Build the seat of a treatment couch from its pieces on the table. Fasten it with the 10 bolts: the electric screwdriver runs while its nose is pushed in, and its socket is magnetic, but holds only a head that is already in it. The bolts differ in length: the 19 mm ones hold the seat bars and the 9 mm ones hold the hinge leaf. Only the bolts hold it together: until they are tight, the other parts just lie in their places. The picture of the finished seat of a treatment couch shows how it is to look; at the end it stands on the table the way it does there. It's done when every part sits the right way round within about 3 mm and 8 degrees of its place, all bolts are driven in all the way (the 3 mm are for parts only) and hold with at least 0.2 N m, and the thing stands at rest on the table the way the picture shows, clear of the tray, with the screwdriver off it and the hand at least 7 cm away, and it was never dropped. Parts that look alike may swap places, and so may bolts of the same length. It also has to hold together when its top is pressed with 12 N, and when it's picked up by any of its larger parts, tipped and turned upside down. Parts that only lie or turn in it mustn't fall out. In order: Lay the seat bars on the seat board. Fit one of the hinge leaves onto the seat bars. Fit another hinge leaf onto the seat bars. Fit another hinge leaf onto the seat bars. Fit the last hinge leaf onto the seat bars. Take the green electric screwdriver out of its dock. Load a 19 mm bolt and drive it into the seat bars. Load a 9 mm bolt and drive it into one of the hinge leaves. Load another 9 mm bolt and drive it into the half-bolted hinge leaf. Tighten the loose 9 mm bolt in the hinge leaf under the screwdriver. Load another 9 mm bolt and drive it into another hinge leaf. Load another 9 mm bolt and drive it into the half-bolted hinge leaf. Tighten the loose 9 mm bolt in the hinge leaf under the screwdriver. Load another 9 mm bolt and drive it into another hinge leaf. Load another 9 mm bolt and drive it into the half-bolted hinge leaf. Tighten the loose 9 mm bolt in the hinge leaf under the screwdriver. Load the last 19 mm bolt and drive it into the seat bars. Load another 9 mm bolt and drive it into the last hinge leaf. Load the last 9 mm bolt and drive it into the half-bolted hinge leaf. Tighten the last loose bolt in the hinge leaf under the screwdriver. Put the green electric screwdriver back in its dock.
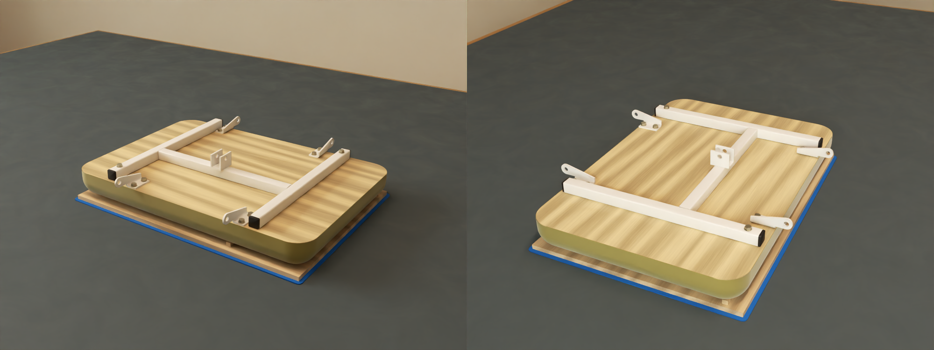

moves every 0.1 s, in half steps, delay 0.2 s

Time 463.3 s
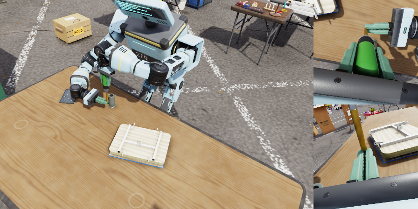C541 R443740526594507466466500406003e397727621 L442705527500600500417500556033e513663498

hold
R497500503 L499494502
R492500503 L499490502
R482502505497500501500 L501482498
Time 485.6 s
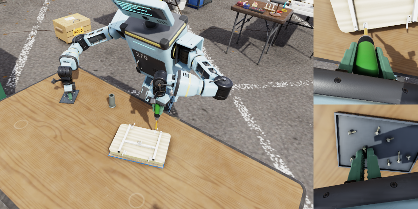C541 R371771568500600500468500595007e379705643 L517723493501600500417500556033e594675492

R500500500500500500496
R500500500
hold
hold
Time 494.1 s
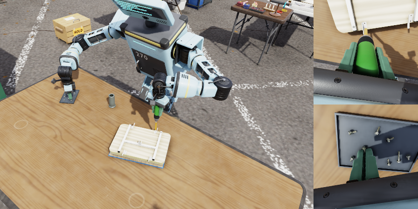C541 R371771568500600501468499595003e380704643 L517727494501600501417500556033e593675492

L500500500
L501500498
hold
hold
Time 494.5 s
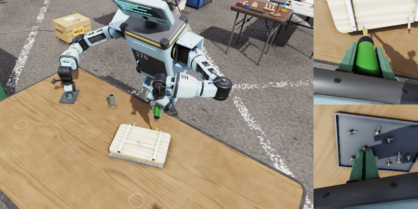C541 R371771568500600501468499595003e380704643 L517728494501600501417500556033e594676492

L498498499
hold
L500500500
hold
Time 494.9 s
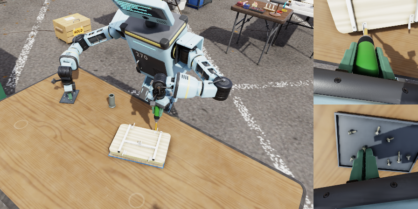C541 R371771568500600501468499595003e380704643 L517728494501600501417500556033e594676492

L500502500
hold
hold
hold
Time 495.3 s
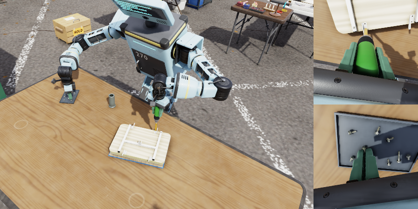C541 R371771568500600501468499595003e380704643 L517728494501600500417500556033e594676492

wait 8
L502500501
L502502501
L500502500
hold
L500502500
hold
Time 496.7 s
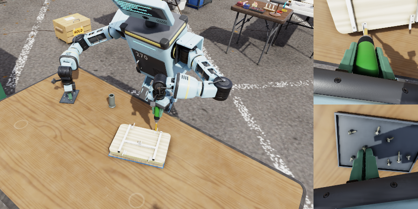C541 R371771568500600501468499595003e380704643 L517729494501600500417501556033e594676492

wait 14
L499502502
L497504503
hold
L497500503
hold
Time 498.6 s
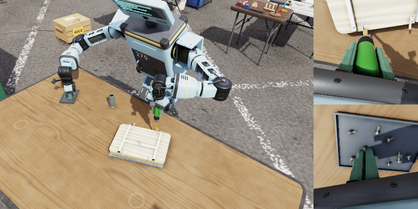C541 R371771568500600501468499595003e380704643 L517729494501600500417501556033e593676492

L497502503
hold
hold
hold
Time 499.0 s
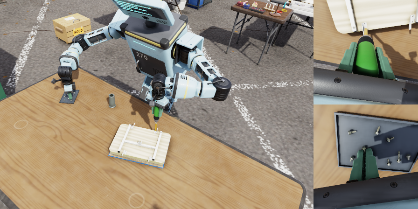C541 R371771568500600501468499595003e380704643 L517729494502600499417502556033e592676492

hold
hold
hold
hold
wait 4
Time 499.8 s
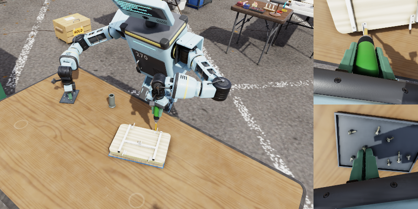C541 R371771568500600501468499595003e380704643 L517729494502600499417502556033e592676492

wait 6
R500498500
R500490500 L499502502
R503478499498504499500 L500502500
R508464497498514495500 L501502498
R517456490498530490500 L502504496
R530454481498548484500 L502506496
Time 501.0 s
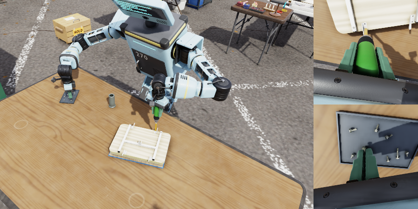C541 R372766568502600500472501596003e379703644 L517729494502600500417501556033e593676492

R542458475499560478500 L501508498
R544462471501568474500 L501510498
R544470471504570471500 L501510498
R545480472507570470500
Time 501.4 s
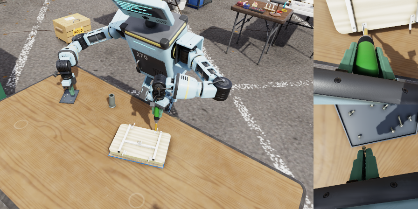C541 R379758564513599496509503600003e379703643 L517729494501600501417500556033e593676492

R545488472509570469500 L501508498
R545492474514570469500e504512491
R546496477517568468500
R545498472519566467500
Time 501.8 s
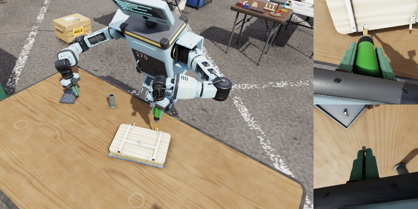C541 R389754558532594490558489581003e380706640 L517730494501600501417500556033e594677492

R547498468522564466500
R544498469524562465500
R544496471528562462500
R545494472531560461500
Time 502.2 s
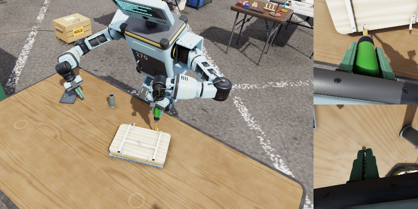C541 R399753552548586484583461540003e382710637 L517730494501600501417500556033e594677492

R548492471532556462500
R547490473535554461500 L500506500
R545488474538552460500e508512486
R542486475542550460500
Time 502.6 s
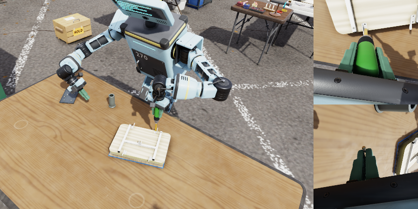C541 R411751545565573478571432485003e386715633 L517730494501600501417500556033e594677492

R541484472543548458500
R542480470546544457500
R542480470548542456500
R541480472548540456500 L500504500
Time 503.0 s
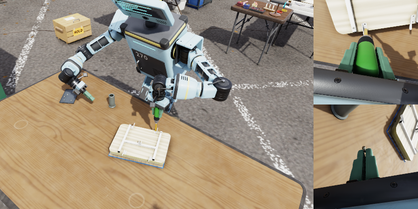C541 R420747539577558474534428440003e388718630 L517730494501600501417501556033e594677492

R543480473550536457500 L498502499
R542480475551532455500 L500500500
R542482475553530456500e511510485 L500500500
R541484472553526454500
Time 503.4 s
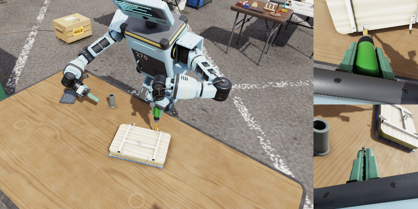C541 R428743534585544471498448415003e390721627 L517730494501600500417501556033e593677492

R538484473549522458500
R538490480539516467500
R532496483525510478500
R525500489514504489500
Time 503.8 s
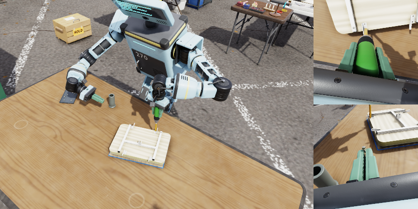C541 R438740528591526468469493405003e394724622 L517729494501600500417501556033e593677492

R516502494
hold
hold
hold
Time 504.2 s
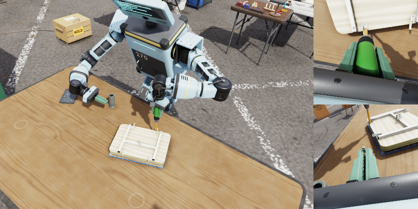C541 R442740526592523468467500406003e396725621 L517729494501600500417501556033e593677492

R500500500500502500500
hold
hold
hold
hold
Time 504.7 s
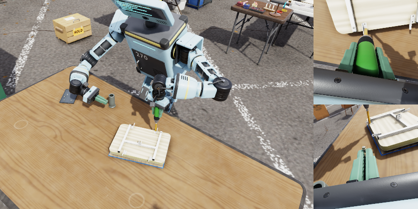C541 R442740526592523467466500406003e396726621 L517729494501600500417501556033e593677492

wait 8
L500498500
L500490500
L492480503
L479468508
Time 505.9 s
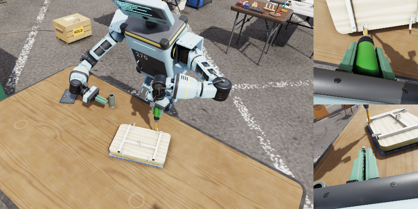C541 R442740526592523467466500406003e396726621 L517729494501600500417501556033e593677492

L460466517
L439466523e436486476
L426466528
L419468534
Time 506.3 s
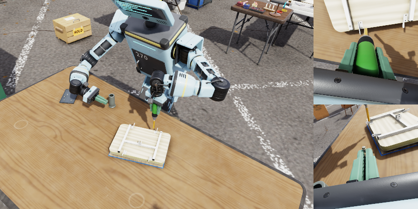C541 R442740526592523467466500406003e396725621 L511723497501600501417500556033e584675488

L416472537
L412472535
L410468534e401480495
L410466534
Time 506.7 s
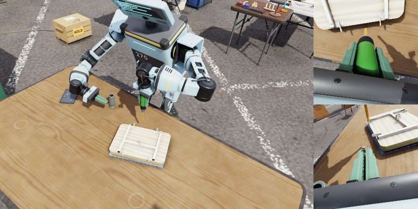C541 R442740526592523467466500406003e396725621 L492717504501600500417501556033e563672484

L410468534
L410470534
L410470534
L409470536e408474529
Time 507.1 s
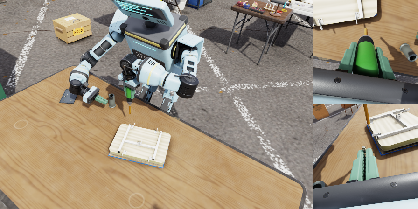C541 R442740526592523467466500406003e396726621 L472710511501600501417501556033e541668486

L410470539
L415470539
L429476532
L446486522
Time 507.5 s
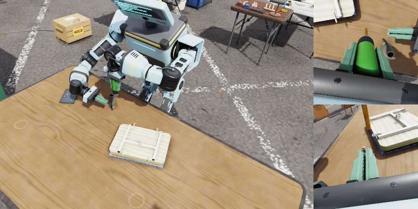C541 R442740526592523467466500406003e395726621 L452704519502600500417501556033e520663494

L466496513
L482500507
L495502502
L500500500
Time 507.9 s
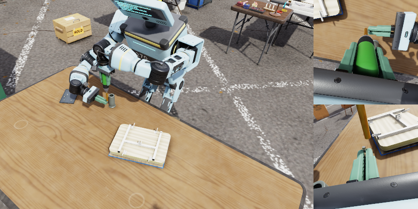C541 R442740526592523467466500406003e395726621 L442701523501600500417501556033e512662499

hold
hold
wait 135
L500500504
L500502511
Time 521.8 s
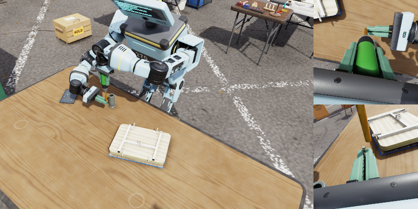C541 R442740526592523467466500406003e395726621 L441702524501600500417501556033e512662499

L499506513
L500506511
L501506507
R500498500 L501506503
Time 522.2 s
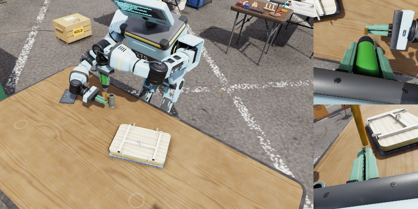C541 R442740526592523467466500406003e395726621 L441703526501600500417501556033e512663499

L502506501
L502504501
R500498500499500497500 L502504501
R502498501498500495500 L500504500
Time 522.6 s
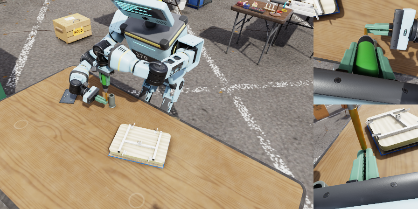C541 R442740526592523467466500406003e395726621 L442704526501600500417501556033e512664499

R502498501496500489500 L500504500
R503498499494500484500
R504496500491500481500
R504496500492498479500 L500502500
